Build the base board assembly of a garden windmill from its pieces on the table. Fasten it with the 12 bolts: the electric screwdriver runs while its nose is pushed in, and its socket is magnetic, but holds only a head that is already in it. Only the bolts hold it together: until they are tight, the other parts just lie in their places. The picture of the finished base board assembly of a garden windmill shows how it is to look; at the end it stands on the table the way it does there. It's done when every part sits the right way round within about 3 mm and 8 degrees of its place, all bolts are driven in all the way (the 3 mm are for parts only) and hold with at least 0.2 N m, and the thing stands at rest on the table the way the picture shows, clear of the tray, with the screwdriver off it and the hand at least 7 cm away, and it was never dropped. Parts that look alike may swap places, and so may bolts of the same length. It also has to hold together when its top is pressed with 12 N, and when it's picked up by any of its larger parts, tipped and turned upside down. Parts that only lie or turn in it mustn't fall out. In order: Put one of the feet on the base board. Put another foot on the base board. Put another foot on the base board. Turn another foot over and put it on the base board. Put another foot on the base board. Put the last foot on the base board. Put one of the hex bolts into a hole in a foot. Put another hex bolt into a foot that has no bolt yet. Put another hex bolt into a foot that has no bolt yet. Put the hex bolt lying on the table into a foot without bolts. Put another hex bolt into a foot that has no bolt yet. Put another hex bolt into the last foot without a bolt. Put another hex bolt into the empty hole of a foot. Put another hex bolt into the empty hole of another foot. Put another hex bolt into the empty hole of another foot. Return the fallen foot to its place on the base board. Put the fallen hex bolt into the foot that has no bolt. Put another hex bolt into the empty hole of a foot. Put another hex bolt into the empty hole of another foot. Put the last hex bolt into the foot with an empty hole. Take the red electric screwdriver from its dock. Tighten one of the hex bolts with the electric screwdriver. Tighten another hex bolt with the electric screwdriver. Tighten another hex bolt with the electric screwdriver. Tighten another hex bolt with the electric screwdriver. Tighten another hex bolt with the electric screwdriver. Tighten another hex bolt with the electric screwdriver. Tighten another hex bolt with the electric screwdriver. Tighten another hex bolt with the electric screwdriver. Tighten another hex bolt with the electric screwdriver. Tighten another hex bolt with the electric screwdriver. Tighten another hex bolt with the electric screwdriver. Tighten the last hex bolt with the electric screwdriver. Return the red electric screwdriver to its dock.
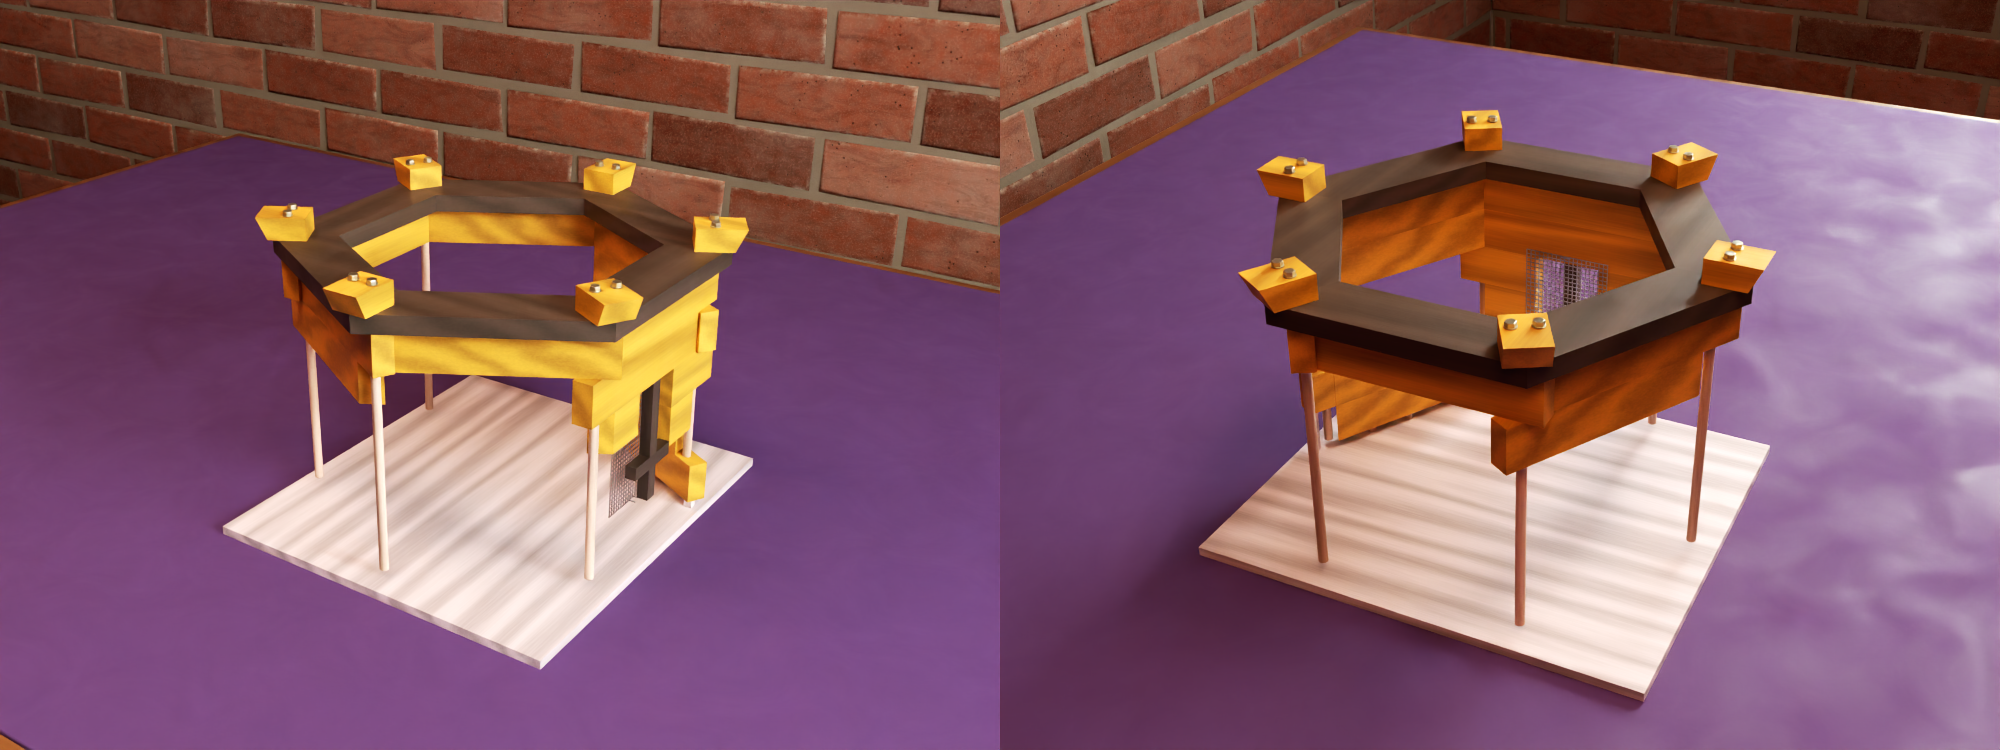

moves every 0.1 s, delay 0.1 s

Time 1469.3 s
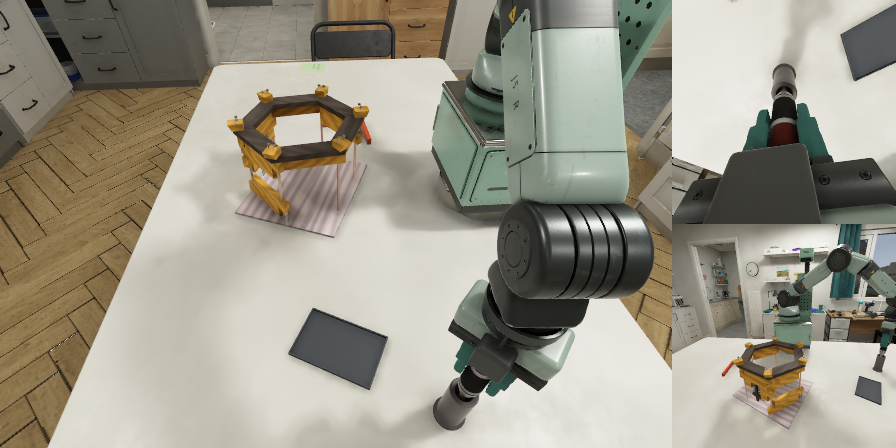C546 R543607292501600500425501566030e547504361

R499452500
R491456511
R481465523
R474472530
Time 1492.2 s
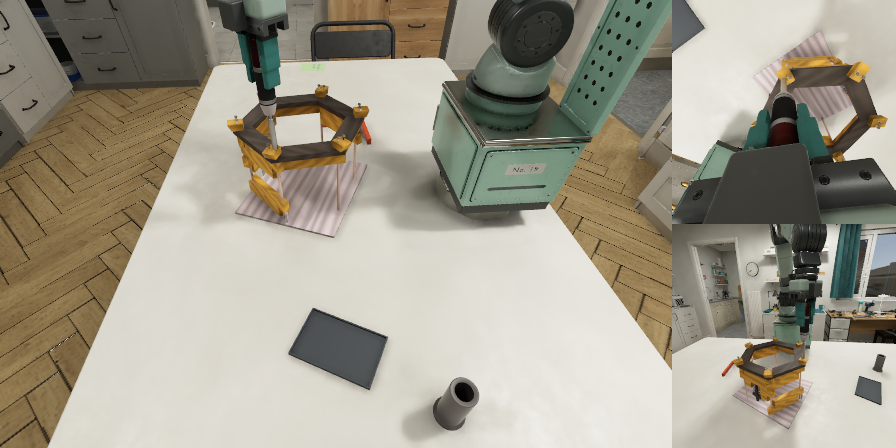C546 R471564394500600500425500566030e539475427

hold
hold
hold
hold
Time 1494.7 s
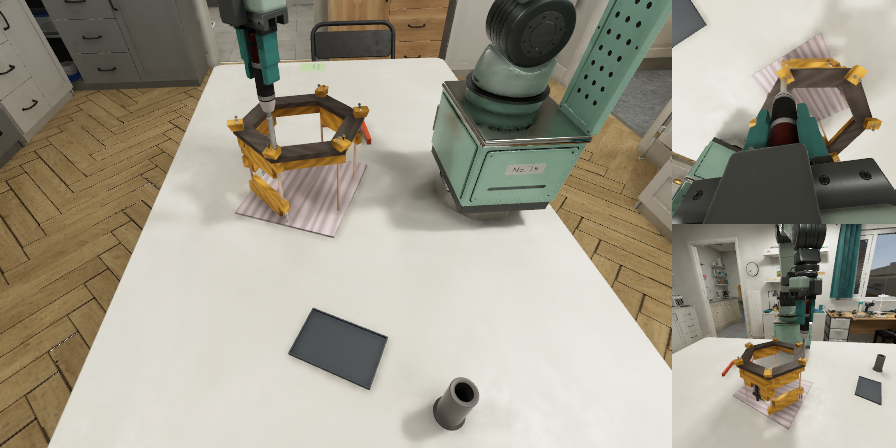C546 R471562394500600500422500563030e541473422

hold
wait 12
R500496500
R500492501
R498491502500502500500
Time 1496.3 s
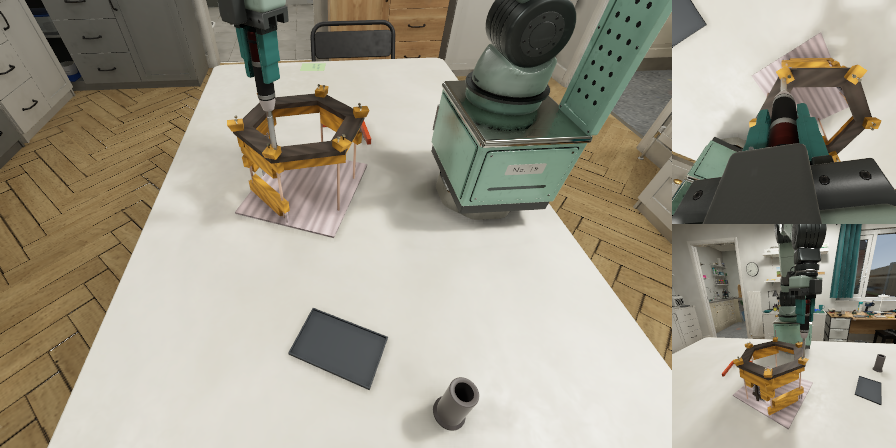C546 R471561394500600500422500563030e541473422

R494492502500504500500
R492496502500504500500
R494500502
R496501502
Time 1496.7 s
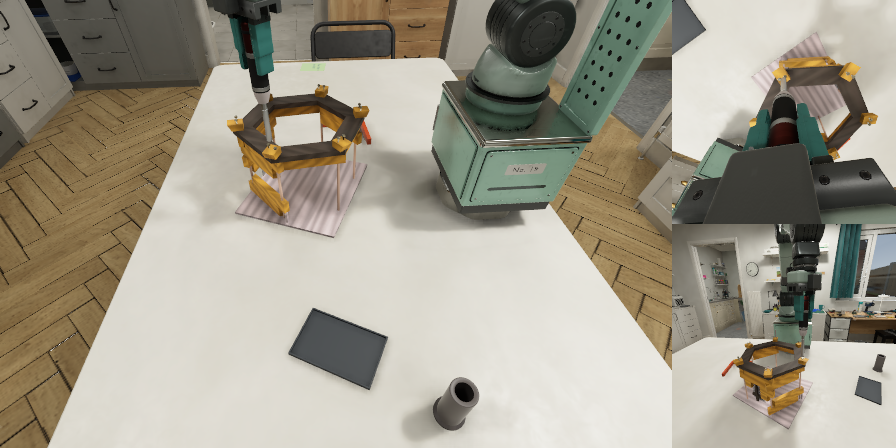C546 R468559395500600500425500566030e540474422

hold
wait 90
R500500499
R500501499
R500502499
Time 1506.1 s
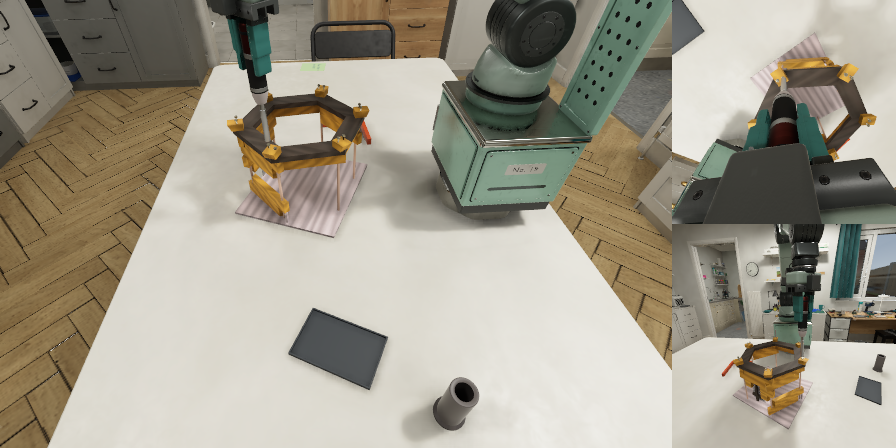C546 R468559395500600500425500566030e540474422

R500502500
R500501500
R500501500
R500501500
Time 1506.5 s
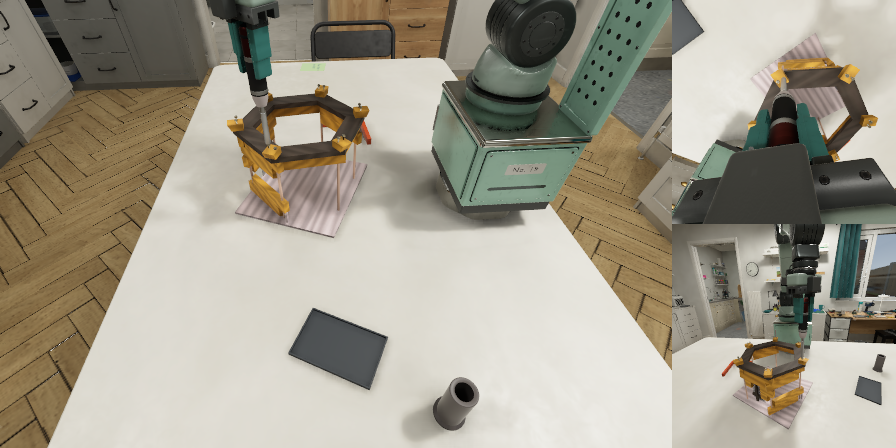C546 R468560395500600500425500566030e540474422

R500501500
hold
R500499500
hold
hold
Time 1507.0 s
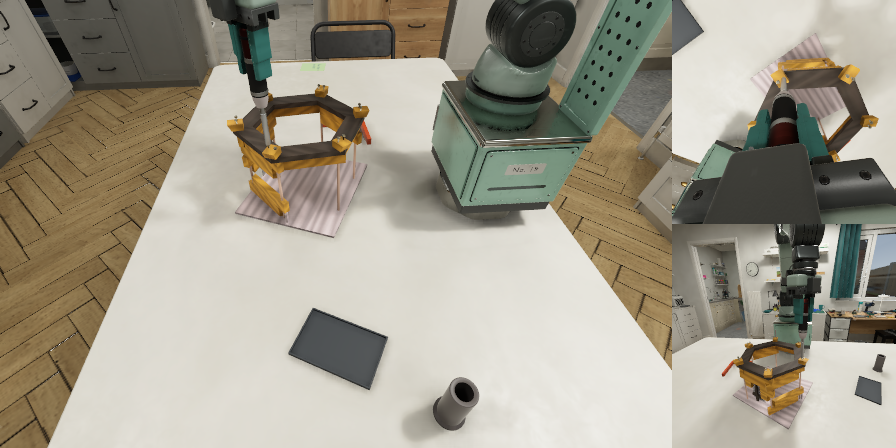C546 R468561395500600500425500566030e540474422

hold
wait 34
R500500500
R501502500
R501504500
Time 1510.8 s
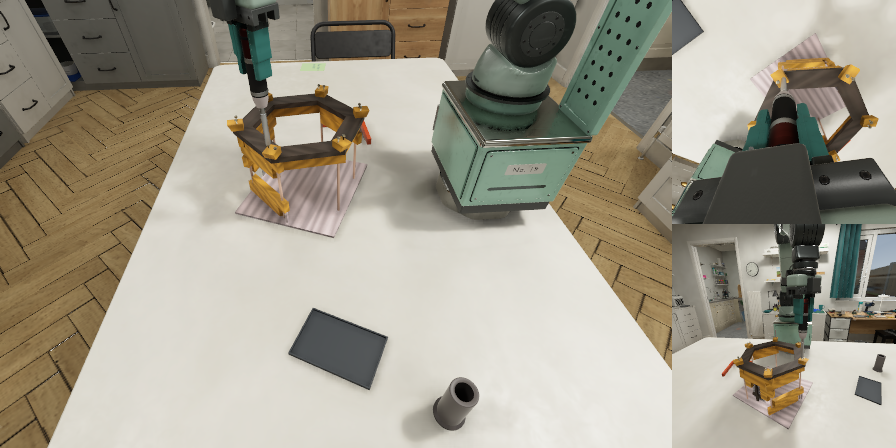C546 R468561395500600500425500566030e540474422

R500505500
R500505500
hold
hold
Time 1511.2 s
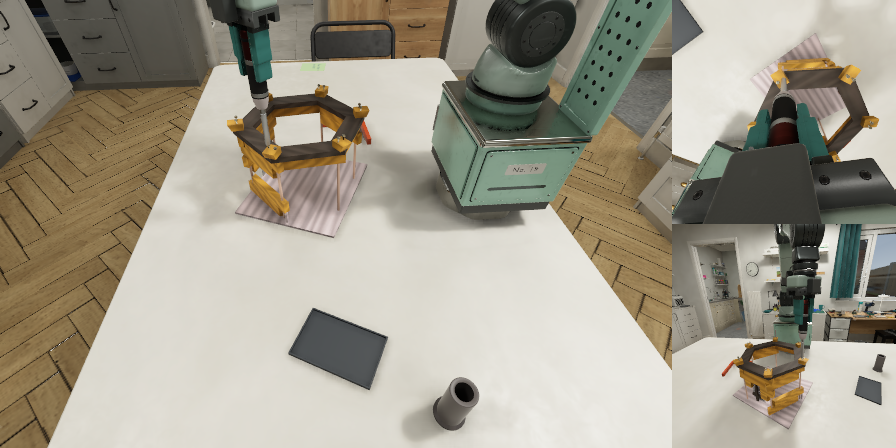C546 R468561395500600500425500566030e540474422

R500504500
R500504500
R500504500
R500504500
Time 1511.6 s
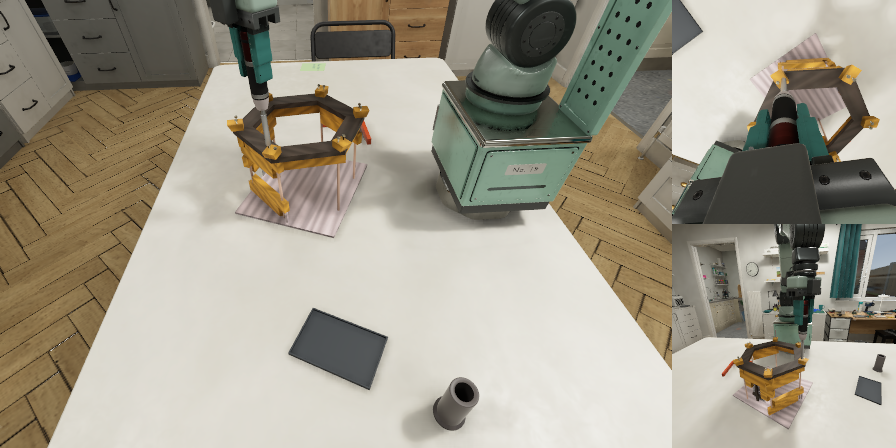C546 R468562395500600500425500566030e539475422

R500505500
hold
hold
hold
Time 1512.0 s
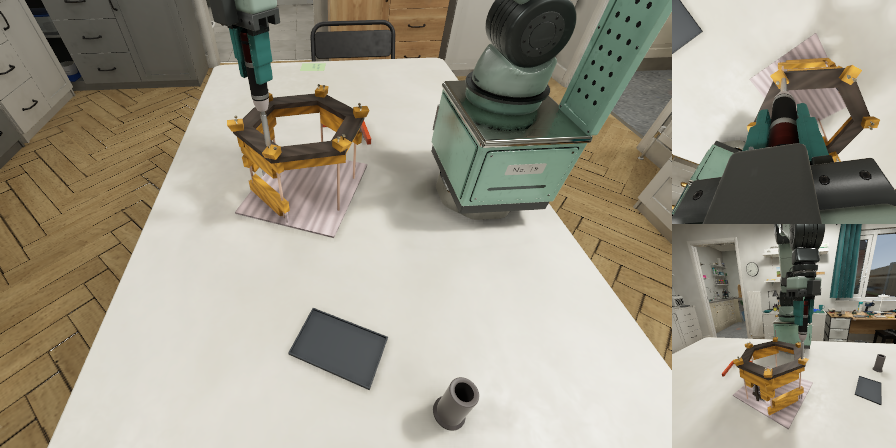C546 R468562395500600500425500566030e539475422

R500505500
hold
hold
hold
